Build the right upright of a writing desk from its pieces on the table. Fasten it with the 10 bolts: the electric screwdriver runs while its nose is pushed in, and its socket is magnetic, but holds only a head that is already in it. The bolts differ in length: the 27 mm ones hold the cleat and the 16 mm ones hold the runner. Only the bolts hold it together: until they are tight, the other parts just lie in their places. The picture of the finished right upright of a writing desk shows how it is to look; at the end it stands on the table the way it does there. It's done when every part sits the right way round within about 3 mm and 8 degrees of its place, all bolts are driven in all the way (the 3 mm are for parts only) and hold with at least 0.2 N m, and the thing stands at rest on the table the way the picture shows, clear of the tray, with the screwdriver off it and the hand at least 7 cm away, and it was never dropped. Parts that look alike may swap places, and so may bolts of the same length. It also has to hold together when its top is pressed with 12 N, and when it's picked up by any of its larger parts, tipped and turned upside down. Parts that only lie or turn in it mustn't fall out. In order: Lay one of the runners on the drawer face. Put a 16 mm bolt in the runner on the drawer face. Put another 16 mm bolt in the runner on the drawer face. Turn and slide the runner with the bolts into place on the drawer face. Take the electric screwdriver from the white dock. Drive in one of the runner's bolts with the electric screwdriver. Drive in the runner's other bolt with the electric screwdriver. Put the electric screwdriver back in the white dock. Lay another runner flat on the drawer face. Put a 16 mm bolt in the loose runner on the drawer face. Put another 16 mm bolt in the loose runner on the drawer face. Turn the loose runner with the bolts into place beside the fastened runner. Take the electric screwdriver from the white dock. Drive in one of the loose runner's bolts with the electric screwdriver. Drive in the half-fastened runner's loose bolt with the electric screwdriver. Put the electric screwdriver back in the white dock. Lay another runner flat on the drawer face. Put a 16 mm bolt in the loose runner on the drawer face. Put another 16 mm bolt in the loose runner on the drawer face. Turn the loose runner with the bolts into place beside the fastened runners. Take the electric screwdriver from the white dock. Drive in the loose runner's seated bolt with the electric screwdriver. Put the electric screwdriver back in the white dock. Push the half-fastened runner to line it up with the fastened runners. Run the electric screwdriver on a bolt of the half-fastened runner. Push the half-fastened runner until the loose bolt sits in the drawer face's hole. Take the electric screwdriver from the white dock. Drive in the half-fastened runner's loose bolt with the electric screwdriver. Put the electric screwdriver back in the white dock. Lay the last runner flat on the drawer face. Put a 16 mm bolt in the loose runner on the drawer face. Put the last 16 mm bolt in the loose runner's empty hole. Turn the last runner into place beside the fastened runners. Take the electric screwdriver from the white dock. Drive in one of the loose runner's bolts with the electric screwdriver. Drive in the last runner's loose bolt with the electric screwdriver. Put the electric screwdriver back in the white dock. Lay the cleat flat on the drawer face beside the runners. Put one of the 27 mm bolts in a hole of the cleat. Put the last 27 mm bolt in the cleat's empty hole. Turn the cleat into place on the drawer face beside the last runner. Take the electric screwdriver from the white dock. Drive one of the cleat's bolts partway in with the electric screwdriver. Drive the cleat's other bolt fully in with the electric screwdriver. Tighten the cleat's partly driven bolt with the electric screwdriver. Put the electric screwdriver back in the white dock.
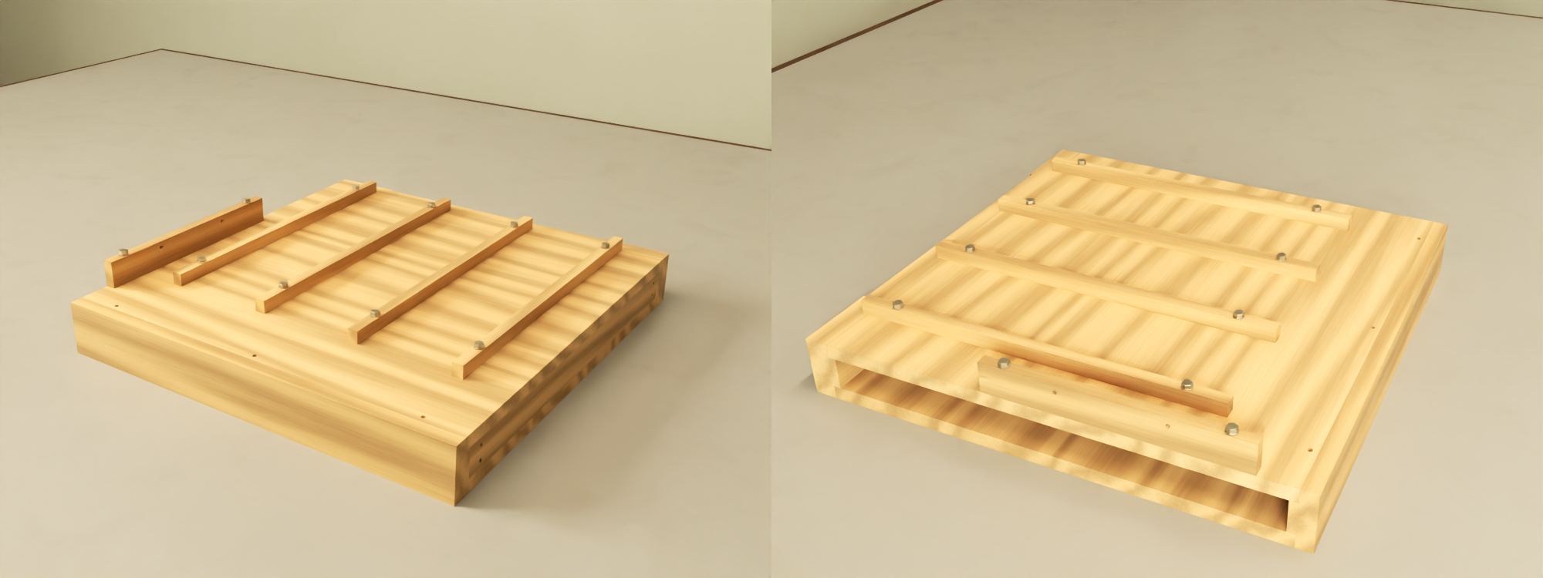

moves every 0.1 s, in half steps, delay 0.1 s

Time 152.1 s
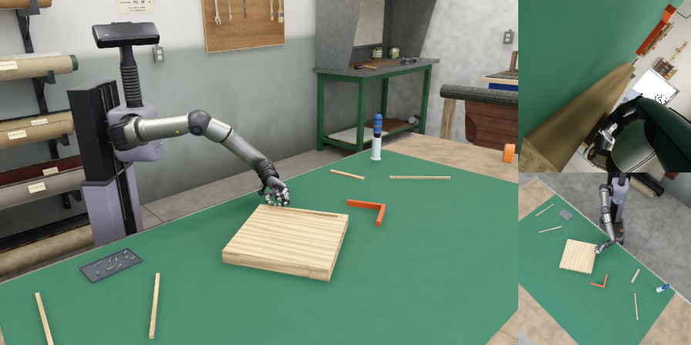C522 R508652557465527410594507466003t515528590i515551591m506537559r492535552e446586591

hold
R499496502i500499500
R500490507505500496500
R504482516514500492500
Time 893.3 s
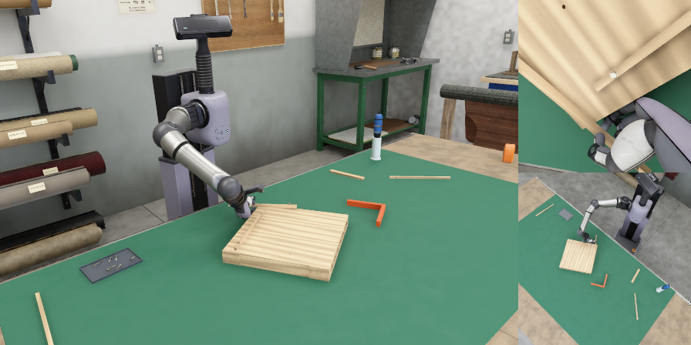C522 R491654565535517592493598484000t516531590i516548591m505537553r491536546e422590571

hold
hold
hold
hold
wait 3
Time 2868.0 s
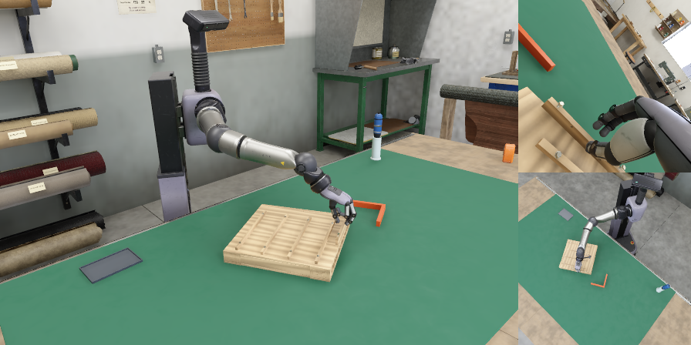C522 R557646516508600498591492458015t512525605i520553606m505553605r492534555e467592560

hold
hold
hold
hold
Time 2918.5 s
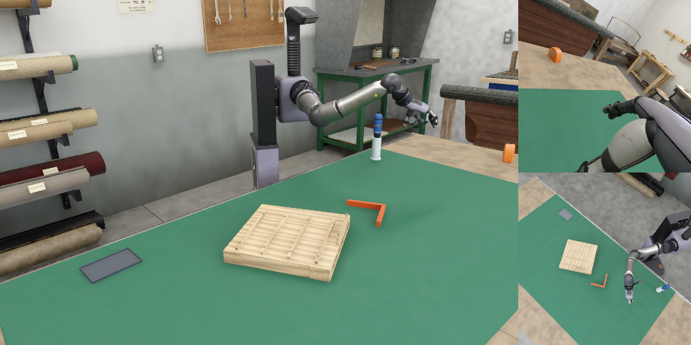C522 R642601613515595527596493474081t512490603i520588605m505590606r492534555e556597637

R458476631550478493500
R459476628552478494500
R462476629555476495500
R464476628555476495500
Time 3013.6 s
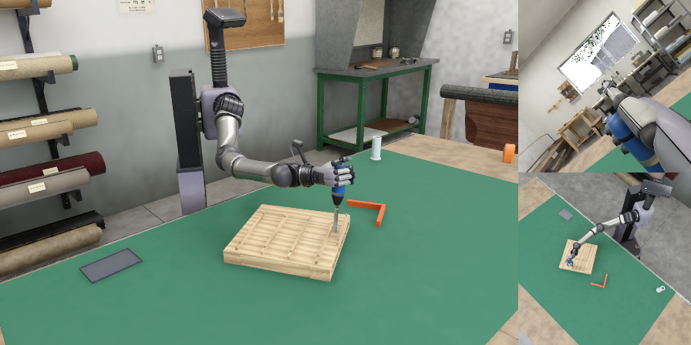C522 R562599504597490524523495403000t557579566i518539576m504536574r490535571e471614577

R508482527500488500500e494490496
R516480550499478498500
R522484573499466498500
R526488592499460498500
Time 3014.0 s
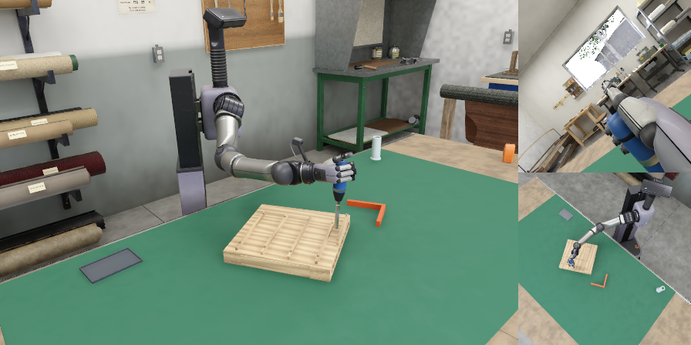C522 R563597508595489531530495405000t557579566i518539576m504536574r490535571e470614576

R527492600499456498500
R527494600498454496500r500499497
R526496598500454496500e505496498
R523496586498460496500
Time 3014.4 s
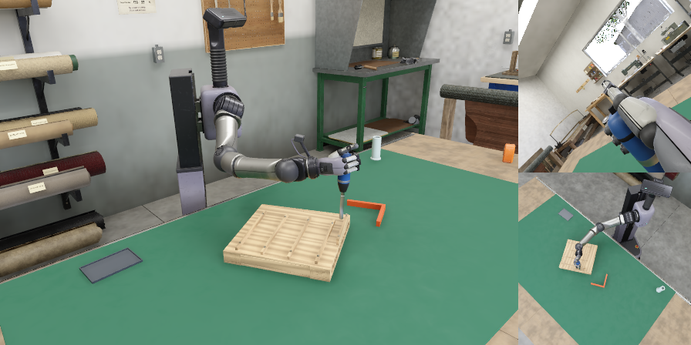C522 R567596524585487552551494414000t557579566i518539576m504536574r490535572e469615577

R520496574499466498500
R514494557499476498500
R511494543500482500500
R507494530500488500500
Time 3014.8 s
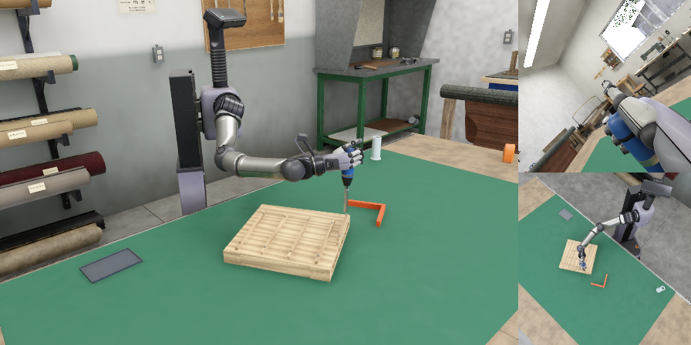C522 R570596535574486566565493425000t557579566i518539576m504536574r490535572e469614576

hold
hold
R500498504498498501500
hold
hold
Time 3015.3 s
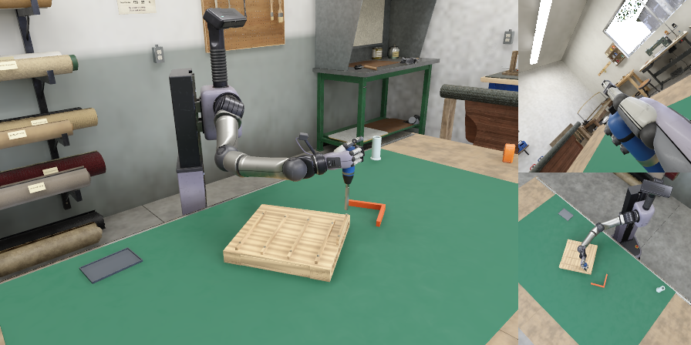C522 R571596538571486569569493428000t557579566i518539576m504536574r490535572e470614576

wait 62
R502504505497500499500
R505512506e503498501
R504516505
R502514504
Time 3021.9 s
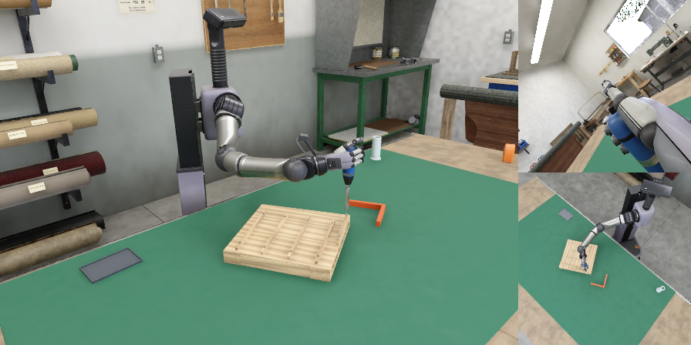C522 R571597538571486569569492428000t557579566i518539576m504536574r490535572e470615577

R500508504
hold
hold
hold
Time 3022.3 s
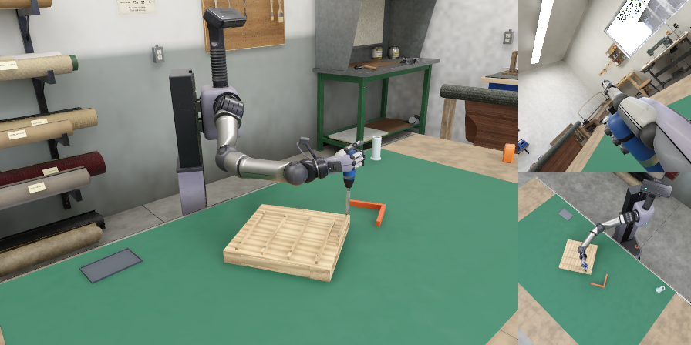C522 R571599538571486569569492428000t557579566i518539576m504536574r490535572e470615577

R499498503
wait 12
R499498503
R496498502
hold
hold
hold
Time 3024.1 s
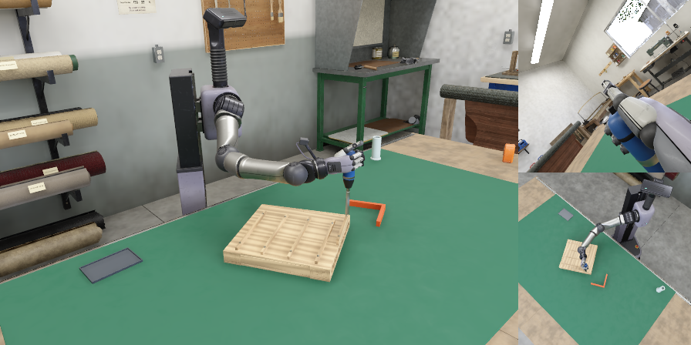C522 R571600538571486569569492428000t557579566i518539576m504536574r490535572e470615577

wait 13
R500498504
R500504504
R499506503
R499506503
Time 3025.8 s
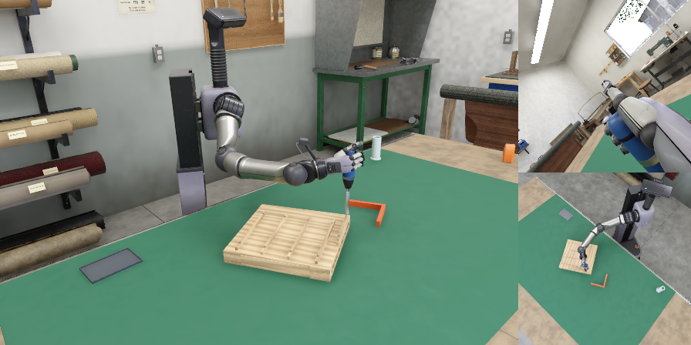C522 R571600538571486569569492428000t557579566i518539576m504536574r490535572e470615577

hold
hold
hold
hold
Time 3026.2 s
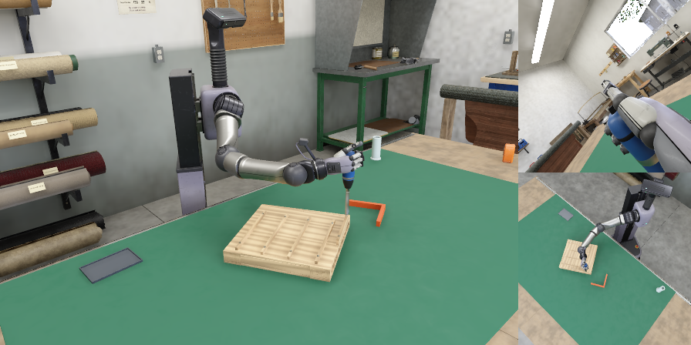C522 R571600538571486569569492428000t557579566i518539576m504536574r490535572e470615577

hold
hold
hold
R501504502
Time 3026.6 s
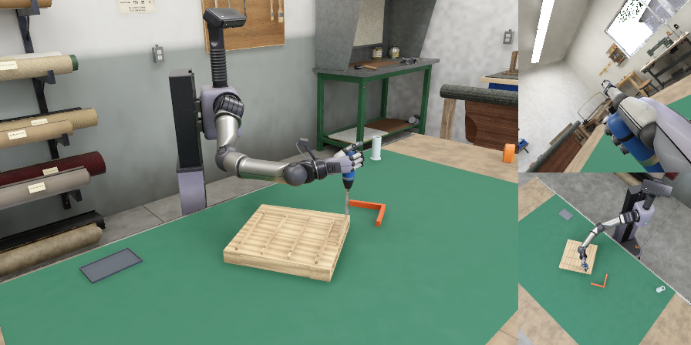C522 R571600538571486569569492428000t557579566i518539576m504536574r490535572e470615577

R501506502
R501508502
hold
hold
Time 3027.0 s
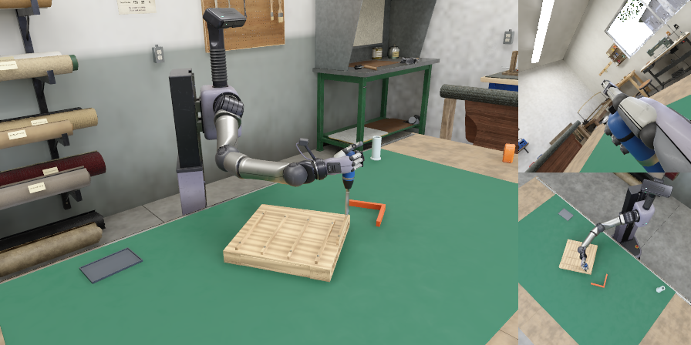C522 R571600538571486569569491428000t557579566i518539576m504536574r490535572e470615577

hold
hold
hold
hold
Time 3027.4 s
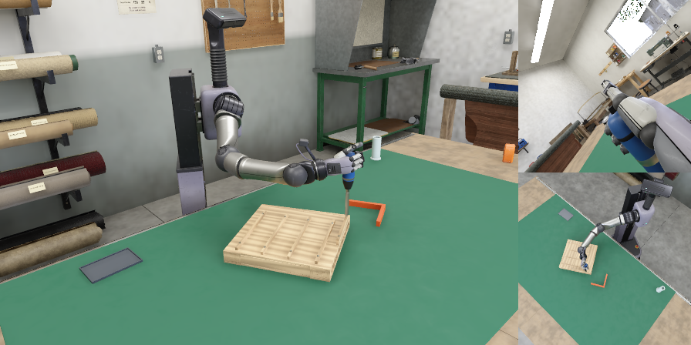C522 R571601538571487569569492428000t557579566i518539576m504536574r490535572e470615577

hold
Ri500499497m500500497r500500497
Ri500498496m500499496r500499497
Ri500498495m500499495r500499496
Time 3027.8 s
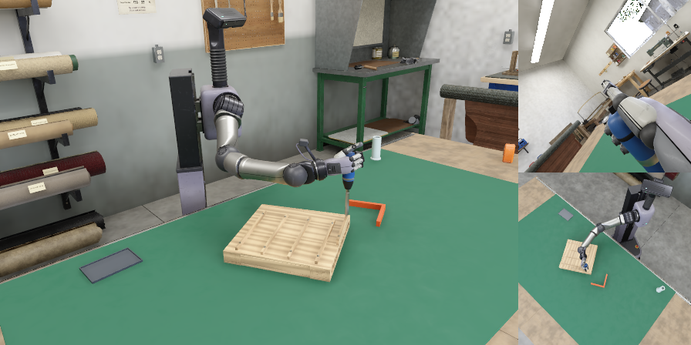C522 R571601538571486569569492428000t557579566i518539576m504537574r490536572e470615577

hold
Ri500498493m500499492r500499494
hold
hold
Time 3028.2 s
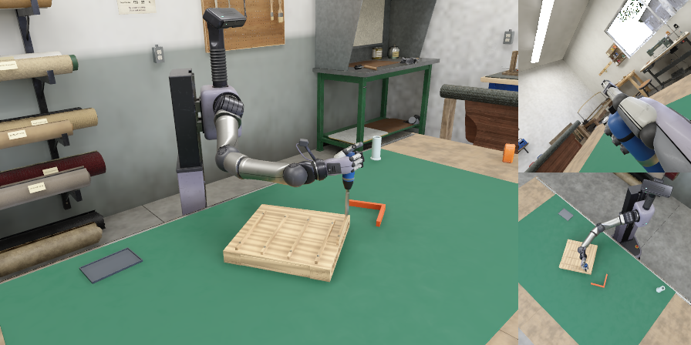C522 R571601538571486569569492428000t557579566i518539575m504536573r491535571e470615577

hold
Rm500499493
hold
hold
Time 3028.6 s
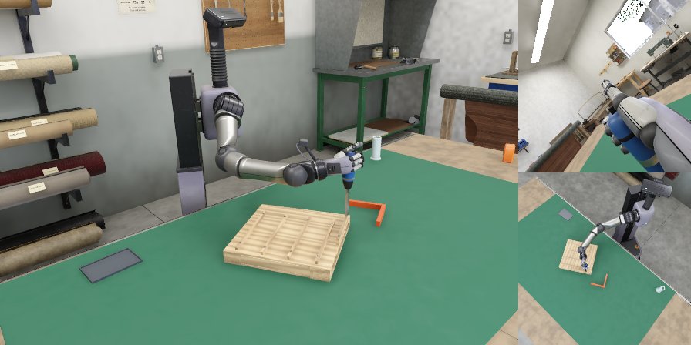C522 R571601538571486569569492428000t557579566i518539575m504536573r491535571e470615577

R500506500
hold
hold
hold
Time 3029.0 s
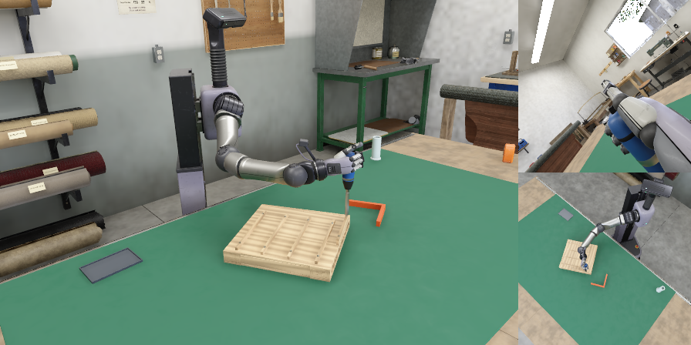C522 R571601538571486569569492428000t557579566i518539575m504536573r491535571e471615577

hold
hold
hold
hold
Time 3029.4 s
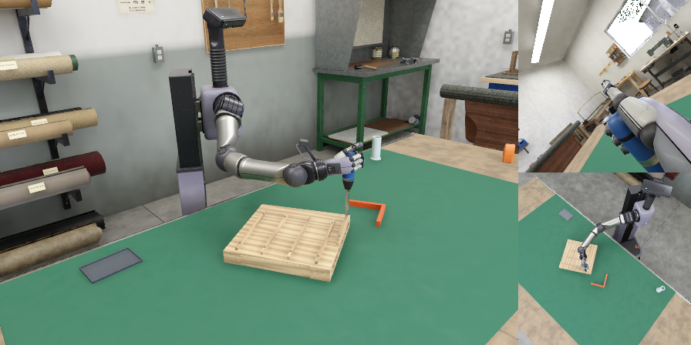C522 R571601538571486569569492428000t557579566i518539575m504536573r491535571e471615577

hold
hold
R501506502
R501508502
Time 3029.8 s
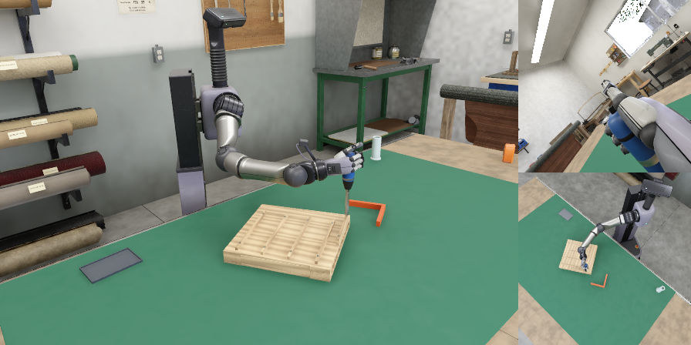C522 R571601538571486569569492428000t557579566i518539575m504536573r491535571e471615577

hold
hold
hold
hold
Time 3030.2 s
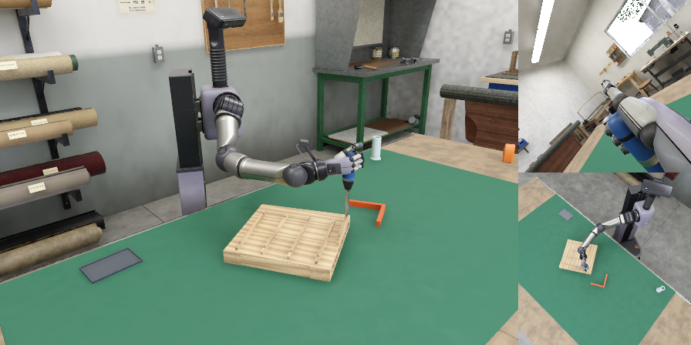C522 R571601539571486569569491428000t557579566i518539575m504536573r491535571e471615577

Ri500498494
hold
hold
hold
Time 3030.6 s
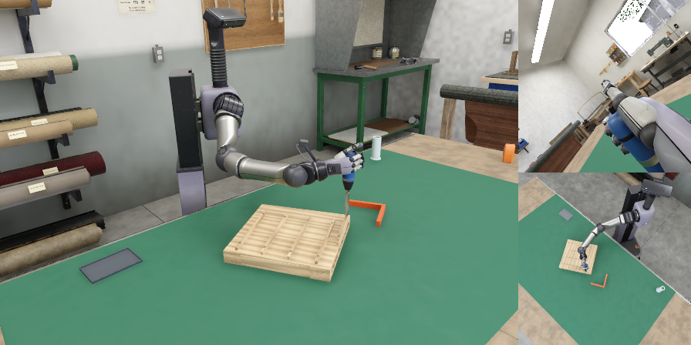C522 R571601538571486569569491428000t557579566i518538575m504536573r491535571e471615577

R498506501
Rr500499495
hold
R500506500
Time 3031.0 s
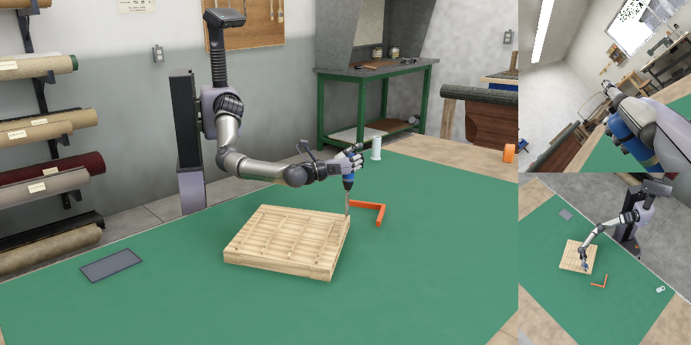C522 R571601538571486569569492428000t557579566i518538575m504536573r491535571e471615577

hold
hold
hold
hold
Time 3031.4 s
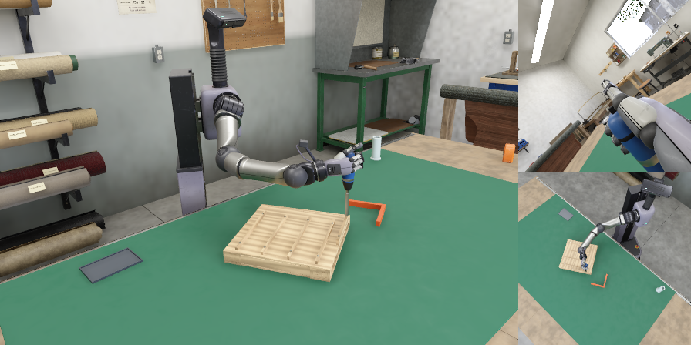C522 R571601538571486569569492428000t557579566i518538575m504536573r491535571e471615577

hold
hold
R499506503
R499508503
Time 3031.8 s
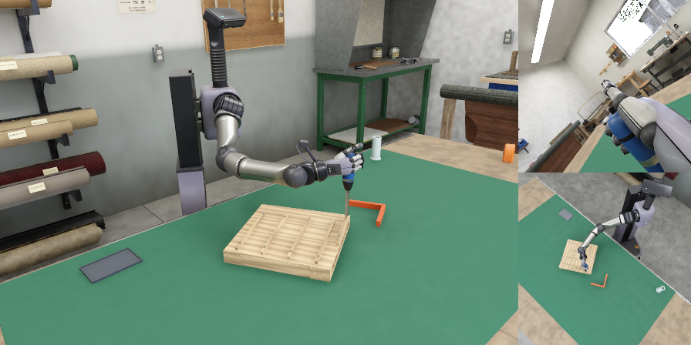C522 R571601538571486569569492428000t557579566i518538575m504536573r491535571e471615577

hold
R500508500
hold
hold
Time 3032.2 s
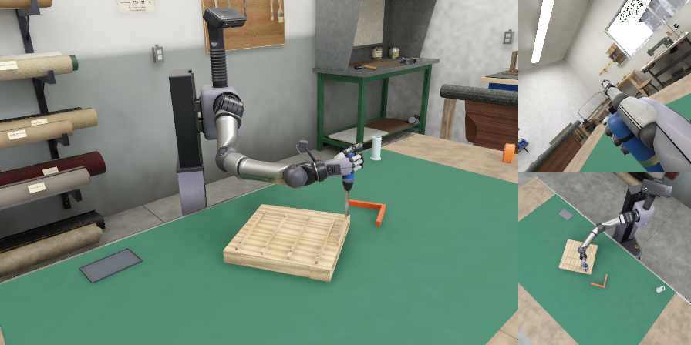C522 R571602539571486569569491428000t557579566i518538575m504536573r491535571e471616577

hold
hold
hold
hold
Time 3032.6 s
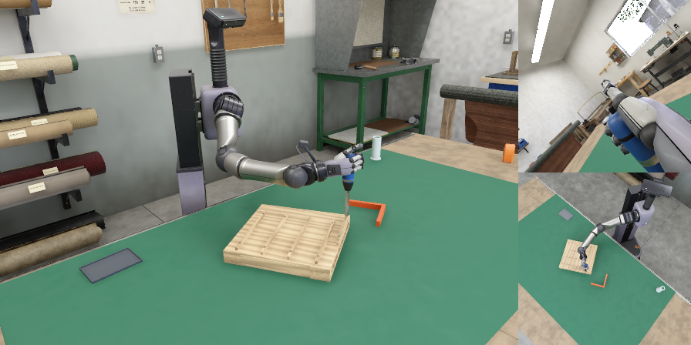C522 R571602538571486569569491428000t557579566i518538575m504536573r491535571e471616577

hold
R500508500
hold
hold
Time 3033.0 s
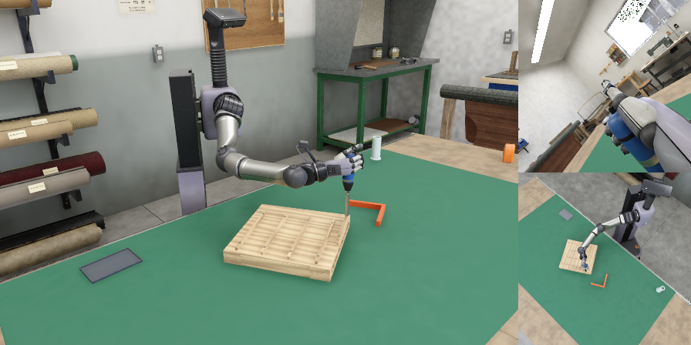C522 R571602538571486569569491428000t557579566i518538575m504536573r491535571e471616577

hold
hold
hold
hold
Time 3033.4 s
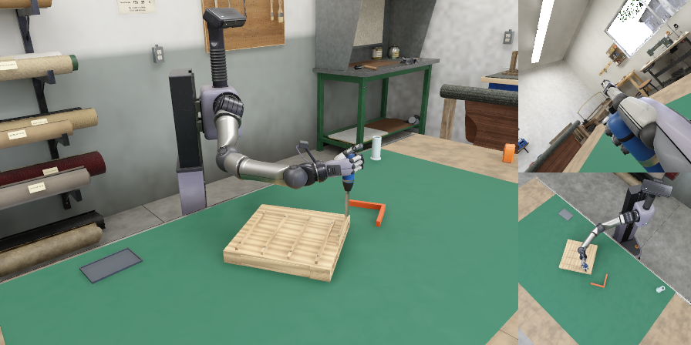C522 R571602538571486569569491428000t557579566i518538575m504536573r491535571e471616577

Ri500498493m500499493r500499494
R500508500i500498493m500499492r500499494
hold
R498502501
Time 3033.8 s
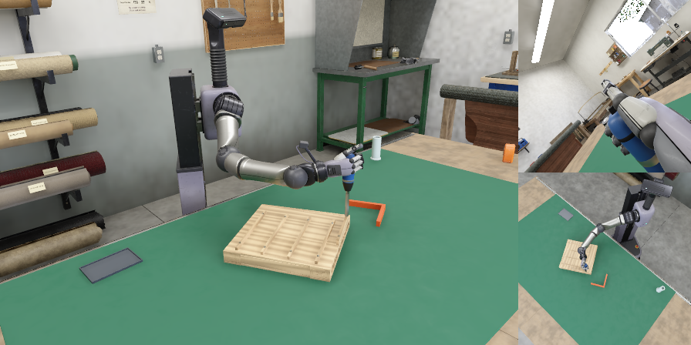C522 R571602538571486569569491428000t557579566i518537575m504535573r491534571e471616577

R500490500e499488503
R500480500e499478503
R498478501
hold
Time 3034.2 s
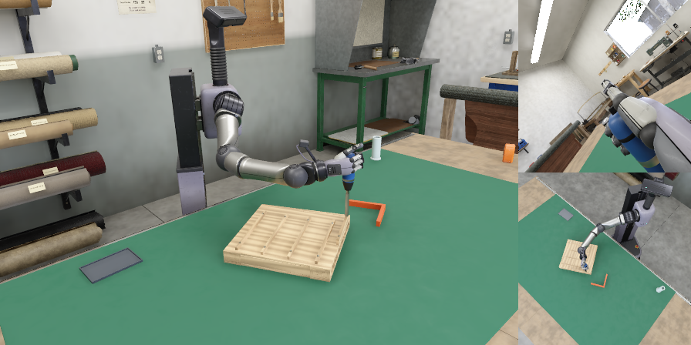C522 R571601538571486569569492428000t557579566i518537575m504534572r491534570e471614577

R498486505
Rr500499494
hold
hold
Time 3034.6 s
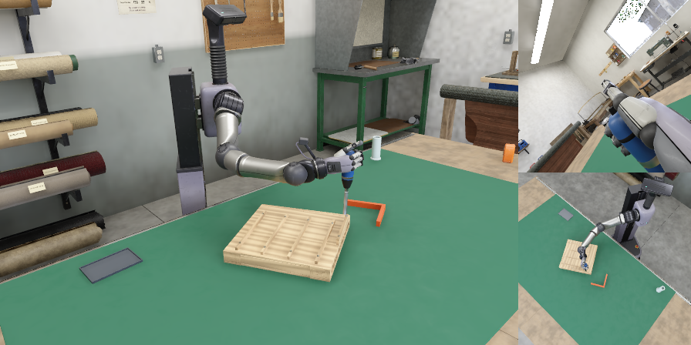C522 R571599538571486569569492428000t557579566i518537575m504534572r491533570e471613577

hold
hold
hold
R499496503i500499494m500500493r500499495
Rm500500494
Ri500499495
Rr500500496
hold
hold
Rm500500495
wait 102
R499494503
R500482504e496484495
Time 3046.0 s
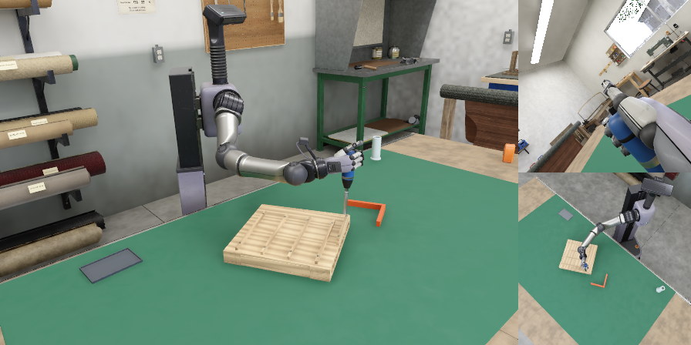C522 R571599538571486569569492428000t557579566i518537575m504534572r491533570e471613577

R500468504
R500448504
R500434504
R502430504
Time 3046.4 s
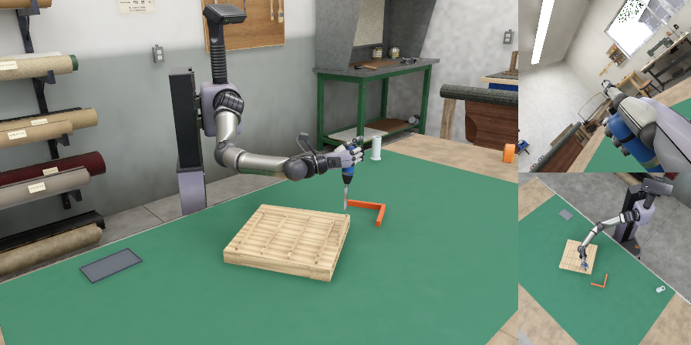C522 R571595538571486569569492428000t557579566i518537575m504534572r491533570e470610576

R502438504
R502456504
R500474504
hold
